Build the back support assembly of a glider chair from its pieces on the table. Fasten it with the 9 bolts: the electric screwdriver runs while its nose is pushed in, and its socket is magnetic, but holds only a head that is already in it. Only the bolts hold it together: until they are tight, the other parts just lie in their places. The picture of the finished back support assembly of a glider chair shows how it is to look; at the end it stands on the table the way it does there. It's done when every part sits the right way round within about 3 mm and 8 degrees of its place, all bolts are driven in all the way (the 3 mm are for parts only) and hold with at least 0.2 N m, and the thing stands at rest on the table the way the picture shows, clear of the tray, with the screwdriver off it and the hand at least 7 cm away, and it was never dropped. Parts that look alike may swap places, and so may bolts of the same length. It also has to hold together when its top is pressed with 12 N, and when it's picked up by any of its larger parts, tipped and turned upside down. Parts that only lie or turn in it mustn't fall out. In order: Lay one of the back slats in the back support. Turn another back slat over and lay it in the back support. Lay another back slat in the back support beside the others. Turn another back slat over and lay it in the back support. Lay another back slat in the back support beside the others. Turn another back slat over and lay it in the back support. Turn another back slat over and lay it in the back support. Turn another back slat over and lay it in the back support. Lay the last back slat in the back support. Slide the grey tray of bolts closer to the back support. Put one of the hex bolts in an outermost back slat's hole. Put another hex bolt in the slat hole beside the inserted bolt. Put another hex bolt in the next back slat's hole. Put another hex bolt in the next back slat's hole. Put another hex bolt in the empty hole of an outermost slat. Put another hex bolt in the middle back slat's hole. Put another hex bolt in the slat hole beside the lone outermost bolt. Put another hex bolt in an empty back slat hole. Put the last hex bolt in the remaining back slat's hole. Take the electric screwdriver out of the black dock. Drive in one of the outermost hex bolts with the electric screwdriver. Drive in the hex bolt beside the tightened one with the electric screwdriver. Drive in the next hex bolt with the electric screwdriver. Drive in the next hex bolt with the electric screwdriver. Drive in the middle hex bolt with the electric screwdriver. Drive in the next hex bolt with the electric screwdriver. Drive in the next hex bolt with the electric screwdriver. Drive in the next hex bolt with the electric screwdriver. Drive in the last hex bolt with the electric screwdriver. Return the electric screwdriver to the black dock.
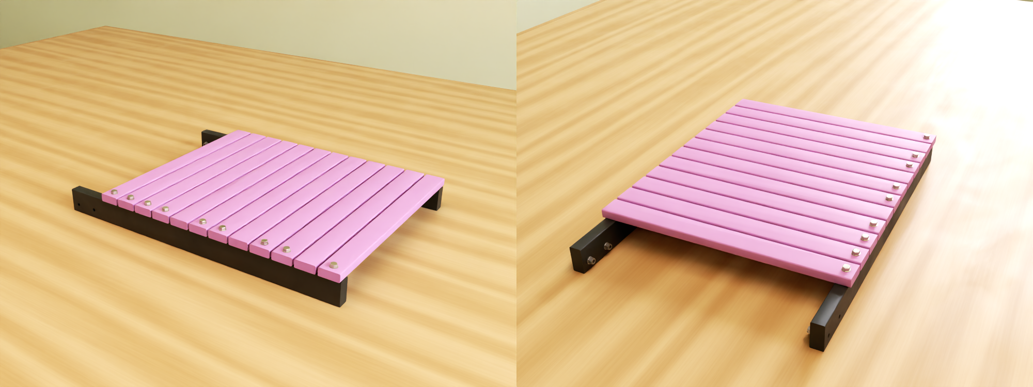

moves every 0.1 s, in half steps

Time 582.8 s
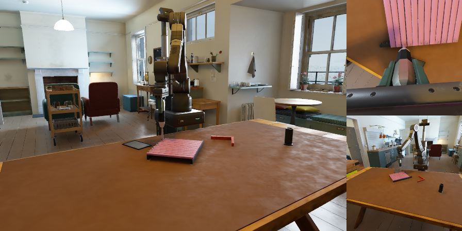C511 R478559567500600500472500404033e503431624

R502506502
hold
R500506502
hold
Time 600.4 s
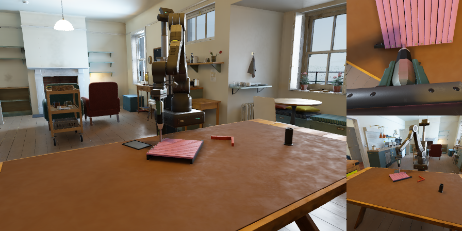C511 R476560562500600500472499404033e502433620

hold
hold
hold
hold
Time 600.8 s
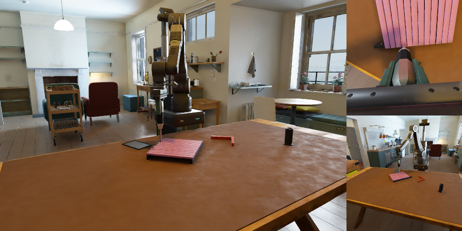C511 R476560562500600500472499404033e502433620

hold
hold
hold
hold
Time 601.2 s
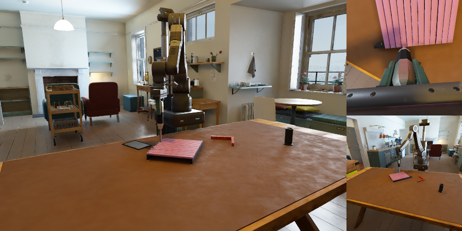C511 R476560562500600500472499404033e502433620

hold
hold
hold
hold
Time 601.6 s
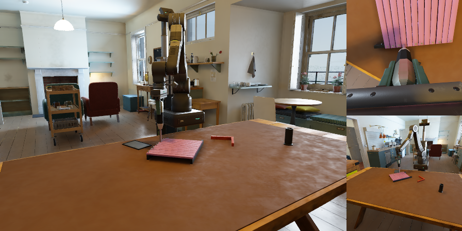C511 R476560562500600500472499404033e502433620

hold
hold
hold
hold
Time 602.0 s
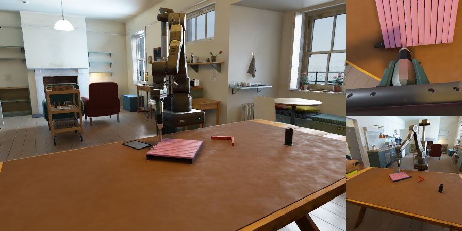C511 R476560562500600500472499404033e502433620

hold
hold
hold
hold
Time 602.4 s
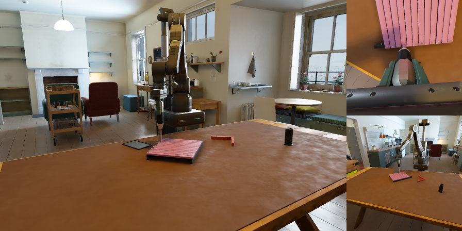C511 R476560562500600500472499404033e502433620

hold
hold
hold
hold
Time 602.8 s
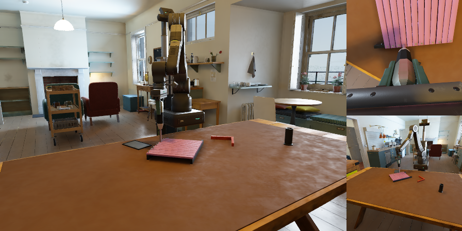C511 R476560562500600500472499404033e502433620

hold
hold
hold
hold
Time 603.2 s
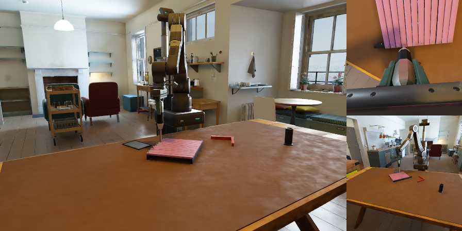C511 R476560562500600500472499404033e502433620

hold
hold
hold
hold
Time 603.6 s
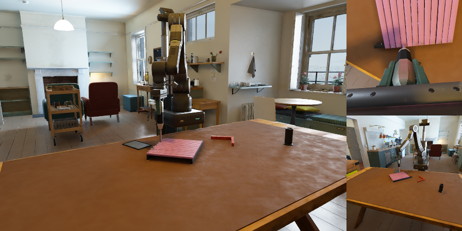C511 R476560562500600500471499404033e502433620

hold
hold
hold
hold
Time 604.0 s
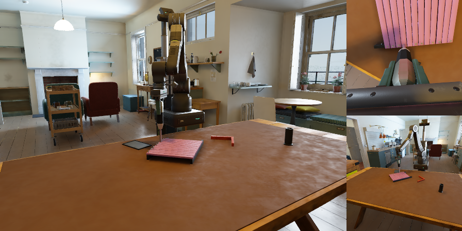C511 R476560562500600500471499404033e502433620

hold
hold
hold
hold
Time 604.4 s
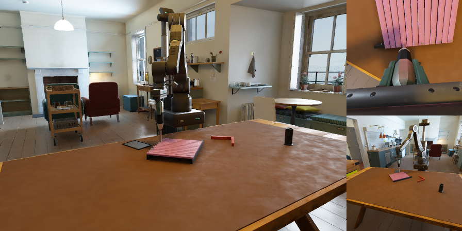C511 R476560562500600500471499404033e502433620

hold
hold
hold
hold
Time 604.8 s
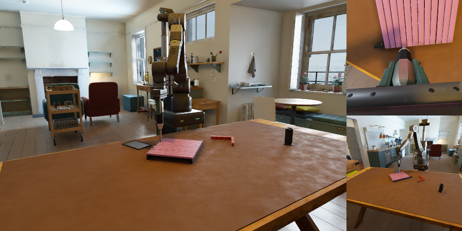C511 R476560562500600500471499404033e502433620

hold
hold
hold
hold
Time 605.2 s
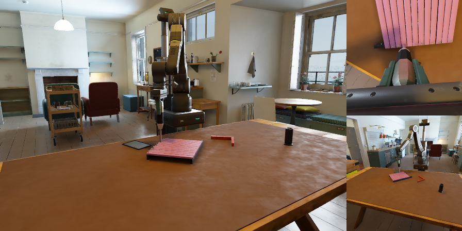C511 R476560562500600500471499404033e502433620

hold
hold
hold
hold
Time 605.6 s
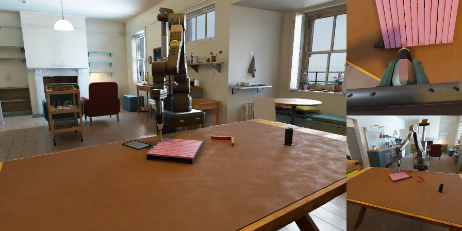C511 R476560562500600500471499404033e502433620

hold
hold
hold
hold
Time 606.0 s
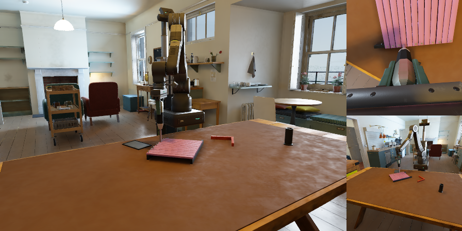C511 R476560562500600500471499404033e502433620

hold
R500506498502500500500
R497500488510500497500
R495494476520500495500
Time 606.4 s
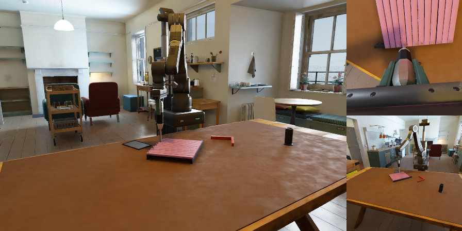C511 R476559561501600503472503404033e501434618

R492500464528500492500
R490506461532500492500
R488510461530500492500
R490510467526500492500
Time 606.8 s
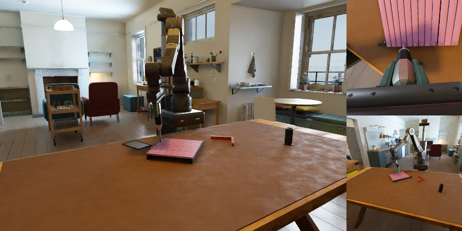C511 R474560552507597525472526407033e498444603

R493504476518500495500
R497496486510500497500
R500482500498500500500
R504472508492500502500
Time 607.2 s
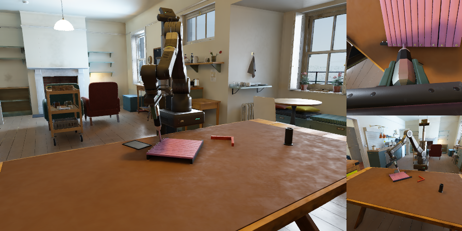C511 R473560548508594533473534410033e496448598

R507470510488502503500
R506478506488502503500
R506484500484500503500
R508486500480500505500
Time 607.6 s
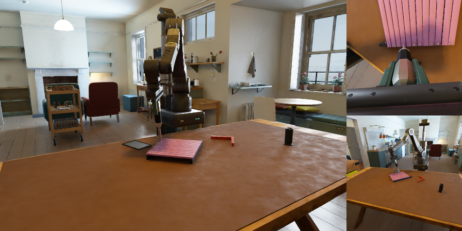C511 R474556549506597523472524407033e498443604

R510486501478500505500
R512492505476500507500
R510494507478500507500
R509494509480500505500
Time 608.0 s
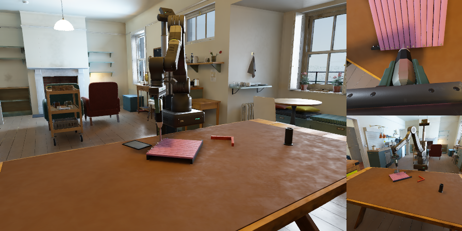C511 R476555550501600506471507404033e501437613

R506498506486500503500
R504500504494500502500
hold
hold
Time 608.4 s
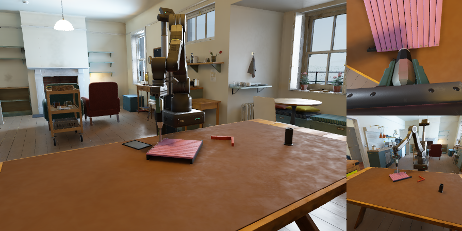C511 R477555550499600500471500404033e502435615

hold
hold
hold
hold
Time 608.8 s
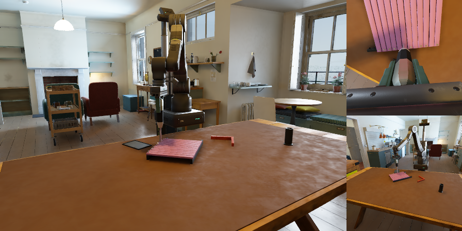C511 R477555550500600500471500404033e502435615

hold
hold
hold
hold
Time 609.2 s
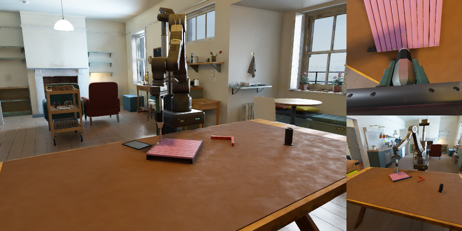C511 R477555550500600500471500404033e502435615

hold
hold
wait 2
R500496502
R494496502
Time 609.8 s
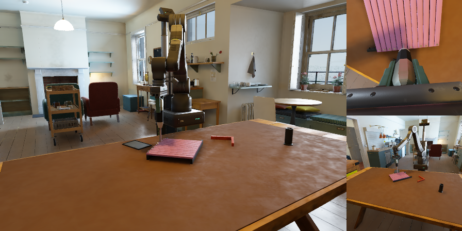C511 R477555550500600500471500404033e502435615

R488498505
R484498505
R486498505
R492498504
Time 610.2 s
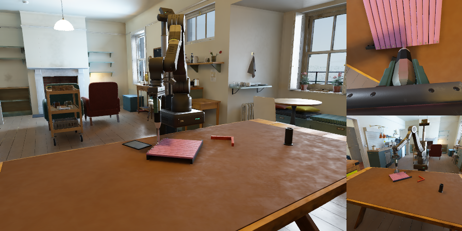C511 R474555550500600500471500404033e501436615

R496500504
hold
R500498504
hold
hold
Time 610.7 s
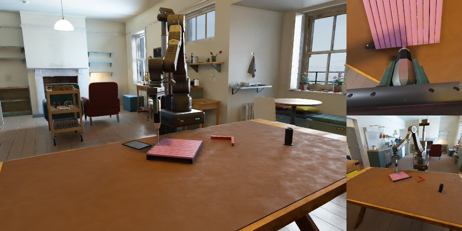C511 R473556551499600500471500404033e500436615

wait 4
R500498502
R500502502
hold
R500498502
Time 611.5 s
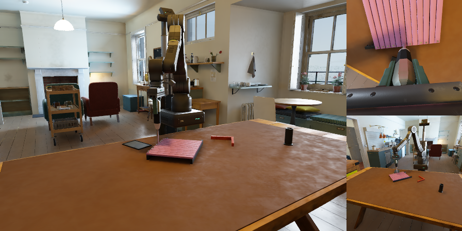C511 R473557551499600500471500404033e500436614

hold
R500496504
hold
hold
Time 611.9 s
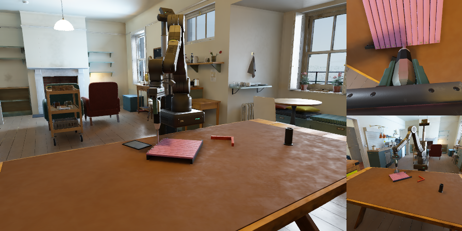C511 R473557551499600500471500404033e500436614

R500496502
hold
hold
hold
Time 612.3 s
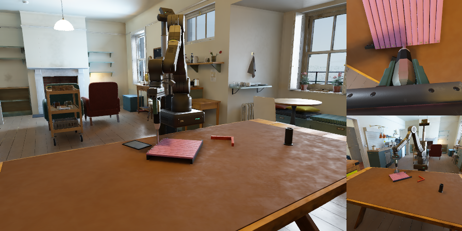C511 R473557551500600500471500404033e500436614

hold
hold
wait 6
R500498502
R500502502
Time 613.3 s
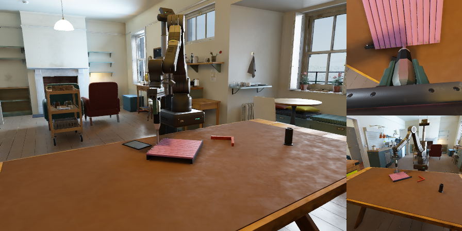C511 R473557551499600500471500404033e500436614

hold
R502502504
R502504504
hold
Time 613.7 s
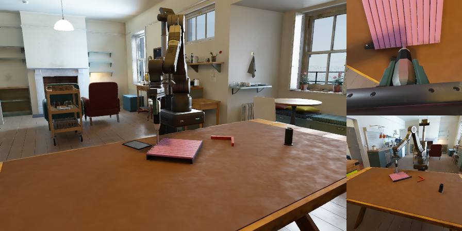C511 R473557551499600500471500404033e500436614

hold
R502504502
hold
hold
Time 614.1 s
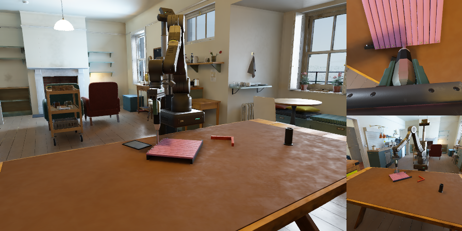C511 R473558551499600500471500404033e500436614

hold
hold
hold
R500504502
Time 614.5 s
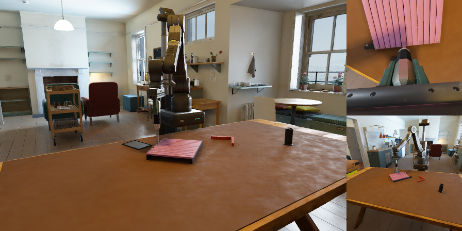C511 R473558551499600500471500404033e500436614

hold
hold
hold
hold
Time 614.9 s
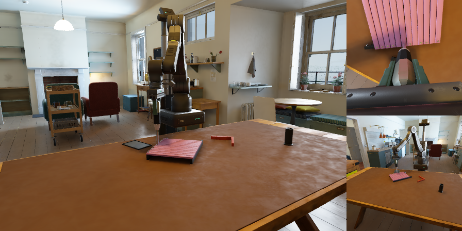C511 R473558551500600500471500404033e500437613

hold
R502504502
hold
hold
